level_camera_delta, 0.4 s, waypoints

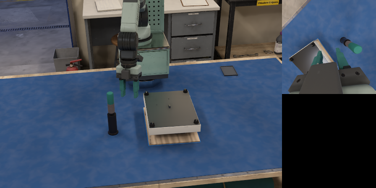R -70 802 1322, -1 98 -18, -95 5 32, 46. Camera 1024, -1 52 85, 100 3 0

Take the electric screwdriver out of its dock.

R426477527518492499509
